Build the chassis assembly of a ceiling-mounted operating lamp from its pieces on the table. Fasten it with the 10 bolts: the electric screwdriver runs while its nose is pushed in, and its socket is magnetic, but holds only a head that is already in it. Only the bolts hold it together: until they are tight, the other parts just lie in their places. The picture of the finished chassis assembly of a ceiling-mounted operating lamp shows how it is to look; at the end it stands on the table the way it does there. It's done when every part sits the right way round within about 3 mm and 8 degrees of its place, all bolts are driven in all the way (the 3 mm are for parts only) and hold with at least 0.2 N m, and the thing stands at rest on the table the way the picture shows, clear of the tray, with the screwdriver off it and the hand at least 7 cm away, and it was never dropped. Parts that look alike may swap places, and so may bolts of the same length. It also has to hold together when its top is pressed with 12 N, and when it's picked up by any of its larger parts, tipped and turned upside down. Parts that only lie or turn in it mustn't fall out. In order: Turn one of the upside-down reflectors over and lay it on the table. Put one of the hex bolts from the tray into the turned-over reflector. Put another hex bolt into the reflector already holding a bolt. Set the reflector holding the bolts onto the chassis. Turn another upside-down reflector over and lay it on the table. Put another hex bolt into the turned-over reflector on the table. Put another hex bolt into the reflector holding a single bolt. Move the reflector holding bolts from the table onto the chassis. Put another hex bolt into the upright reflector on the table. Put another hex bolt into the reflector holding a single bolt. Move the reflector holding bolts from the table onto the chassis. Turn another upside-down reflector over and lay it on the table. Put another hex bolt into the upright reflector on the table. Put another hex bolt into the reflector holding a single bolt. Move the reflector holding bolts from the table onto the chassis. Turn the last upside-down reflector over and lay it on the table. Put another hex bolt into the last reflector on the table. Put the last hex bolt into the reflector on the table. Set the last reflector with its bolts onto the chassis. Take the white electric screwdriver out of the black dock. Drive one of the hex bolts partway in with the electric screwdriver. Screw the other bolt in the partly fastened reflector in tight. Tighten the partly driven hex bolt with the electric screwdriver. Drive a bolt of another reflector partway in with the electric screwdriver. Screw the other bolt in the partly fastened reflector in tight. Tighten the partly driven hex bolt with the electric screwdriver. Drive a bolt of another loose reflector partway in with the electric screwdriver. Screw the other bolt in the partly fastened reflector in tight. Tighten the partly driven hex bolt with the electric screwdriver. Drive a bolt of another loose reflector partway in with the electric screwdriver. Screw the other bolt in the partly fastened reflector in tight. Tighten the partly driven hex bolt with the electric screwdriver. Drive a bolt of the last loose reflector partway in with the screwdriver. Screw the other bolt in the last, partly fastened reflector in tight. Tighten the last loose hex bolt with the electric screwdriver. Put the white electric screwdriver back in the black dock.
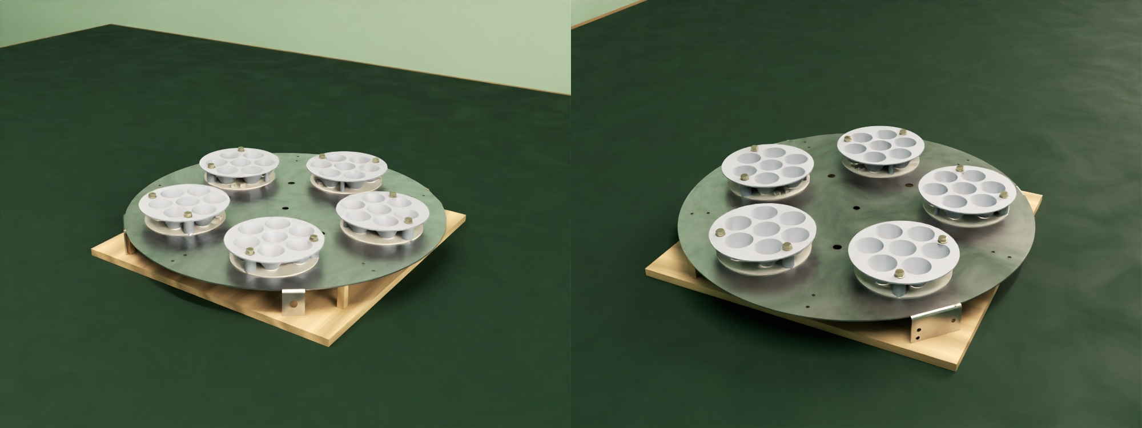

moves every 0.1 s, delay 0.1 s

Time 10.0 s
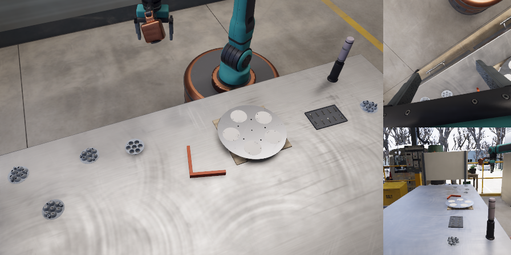C551 R469690515500600500600500499110

R501499501
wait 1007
B502496500
B505488500
B509477500
B513467500
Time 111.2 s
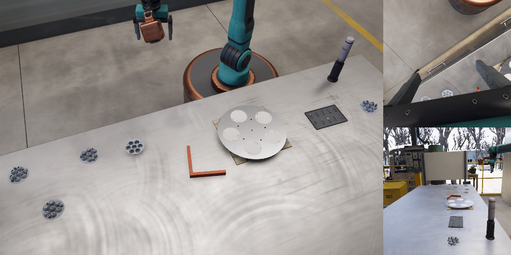C551 R466690514500600500600500499110

B517458500
B520451500
B523445500
B524440500
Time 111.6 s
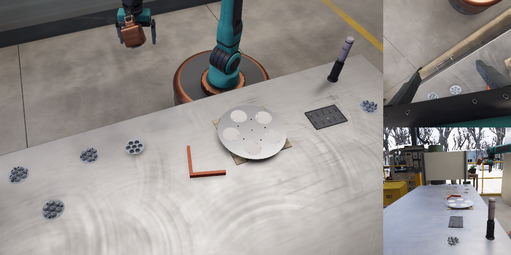C551 R447690507500600500600500499110

B525438500
B526437500
B526438500
B524441500
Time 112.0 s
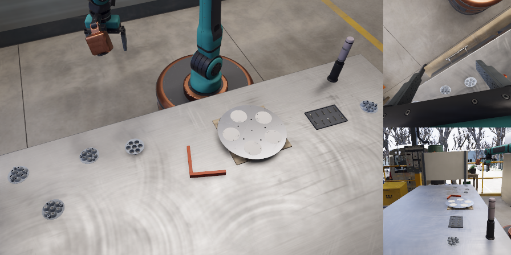C551 R420690496500600500600500499110

B522445500
B519452500
B516460500
B513468500
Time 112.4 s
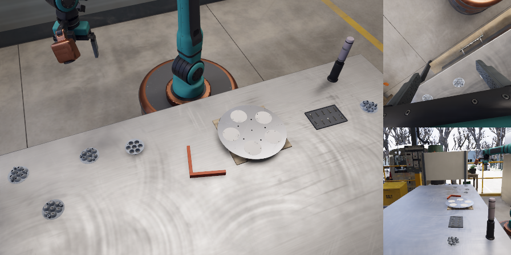C551 R400690488500600500600500499110

B509478500
B505489500
hold
hold
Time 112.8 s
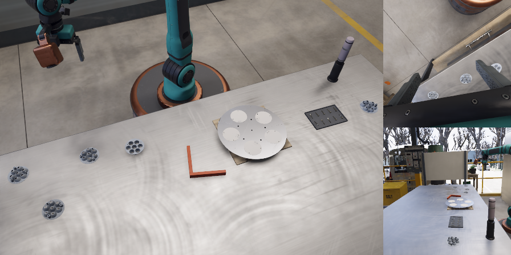C551 R390690484500600500600500499110

hold
hold
hold
hold
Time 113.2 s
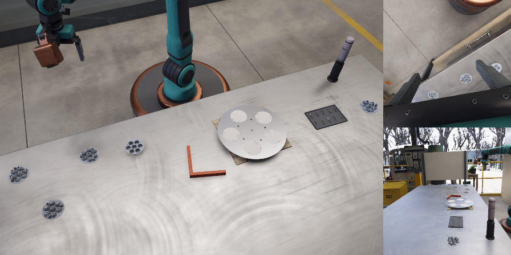C551 R390690484500600500600500499110

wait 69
R502501498
R503506493500501500497
R505513485500502500500
R507519478500503500500
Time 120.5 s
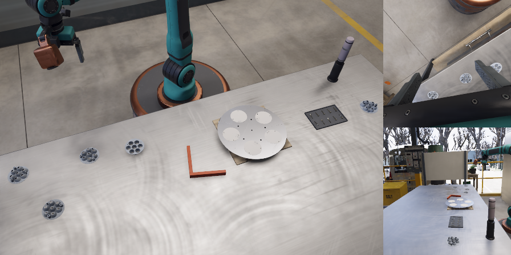C551 R391692482500600500600500498107

R510526470500505500497
R513532463500506500495
R514537458499506500500
R514539455499506500497
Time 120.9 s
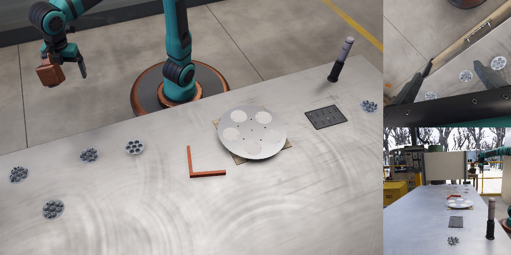C551 R394703469500600500600500491102

R513539455499506500500
R513539455499506500497
R513539455499507500500
R514539455499507500497
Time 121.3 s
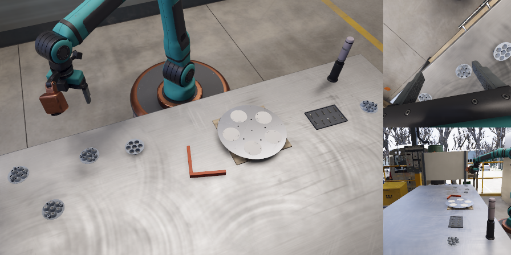C551 R399718453500600500599500483096

R514539455500507500500
R515539455500506501500
R514539457499506501500
R513538461499505500497
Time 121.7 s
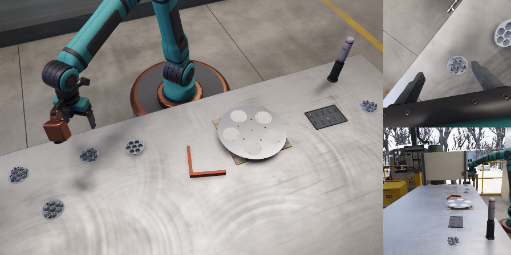C551 R404732436500600500597500475093

R510535469499504500500
R507531478499503500500
R504524488499502500500
R502517496
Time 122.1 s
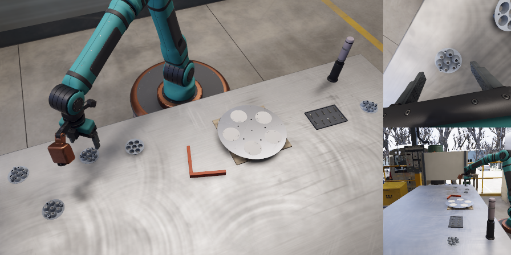C551 R407744427500600500596500471090

R501510500
R501504501
hold
hold
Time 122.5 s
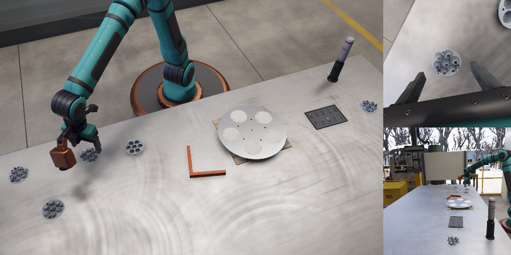C551 R407747427500600499596500471090

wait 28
R501499500500500500496
R500504500
R499511500
R499519500
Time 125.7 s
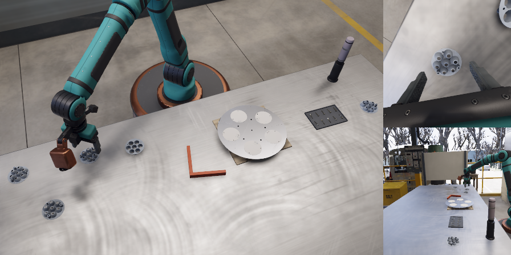C551 R406749427500600499596500471086

R499524500
R500521500
R501515501500500500503
R501507501
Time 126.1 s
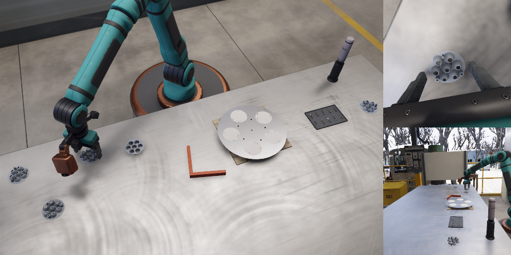C551 R406756426500600499596500471086

R501502501500500500495
hold
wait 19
R501500501
R501503501
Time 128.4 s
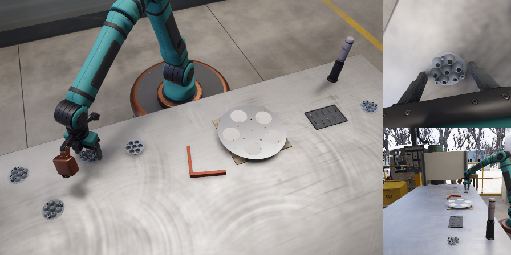C551 R406758426500600500596500471084

R501505501
R501505500
R501506500
hold
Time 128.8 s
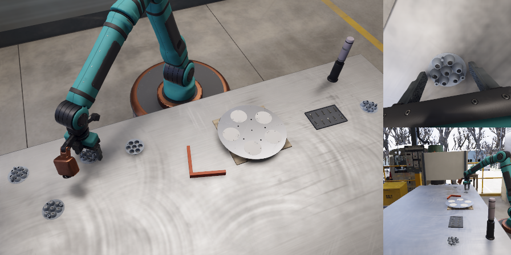C551 R406759427500600500596500471084

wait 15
R501505500499500501492
hold
hold
R499505501
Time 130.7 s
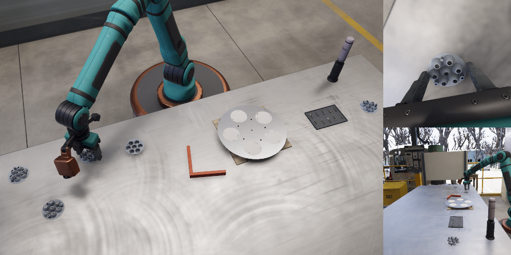C551 R406759426500600499596500471075

R499505501500500500495
hold
R500505501499500500494
hold
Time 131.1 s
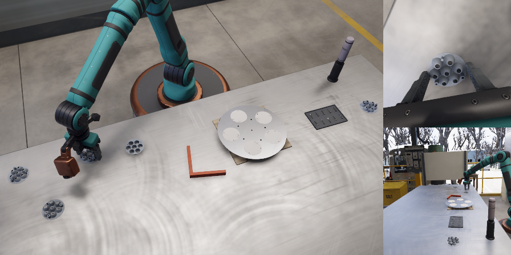C551 R406759426500600500596500471075

hold
hold
R500505501500500500500
hold
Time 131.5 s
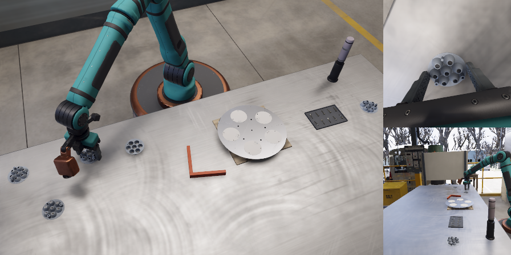C551 R406759426500600499596500471074

hold
hold
hold
hold
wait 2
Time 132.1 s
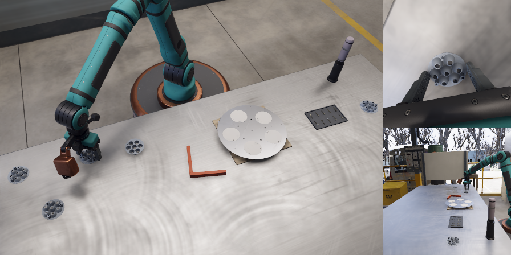C551 R406759426500600499596500471074

hold
hold
hold
hold
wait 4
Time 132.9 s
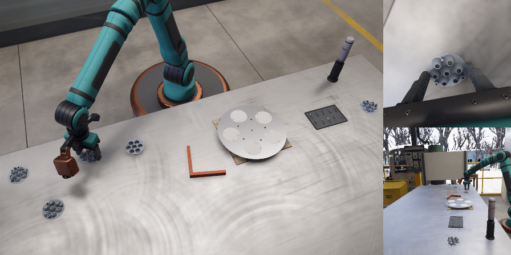C551 R406759426500600499596500471074

hold
hold
hold
hold
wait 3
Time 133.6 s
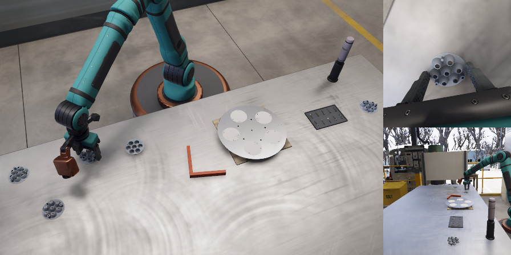C551 R406759426500600499596500471074

hold
hold
hold
hold
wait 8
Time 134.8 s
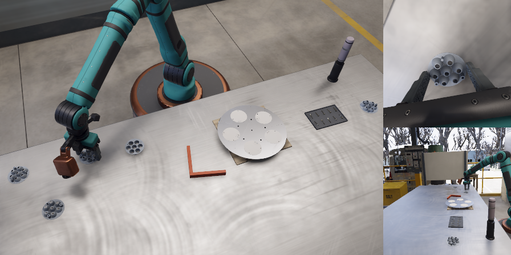C551 R406759426500600499596500471074

hold
hold
hold
hold
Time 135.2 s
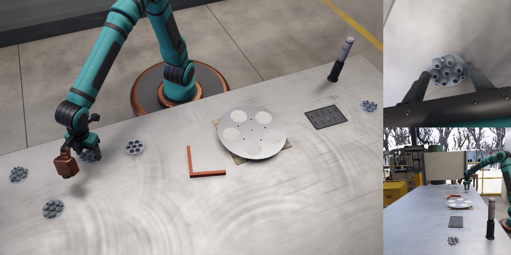C551 R406759426500600499596500471074

hold
hold
hold
hold
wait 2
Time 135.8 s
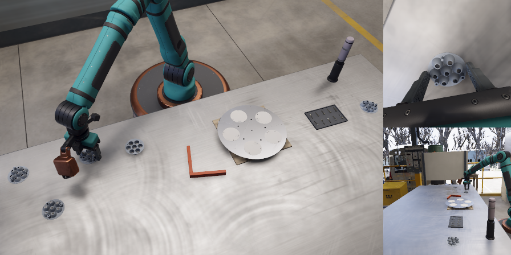C551 R406759426500600499596500471074

hold
hold
hold
hold
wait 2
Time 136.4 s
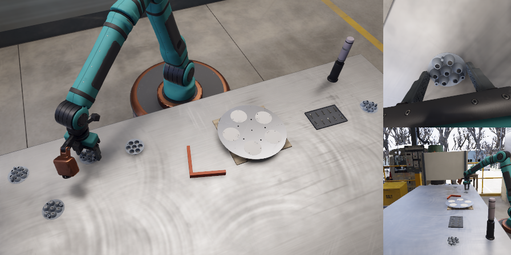C551 R406759426500600499596500471074

hold
hold
hold
hold
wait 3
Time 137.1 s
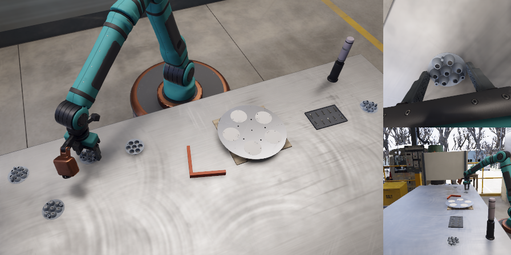C551 R406759426500600499596500471074

hold
hold
hold
hold
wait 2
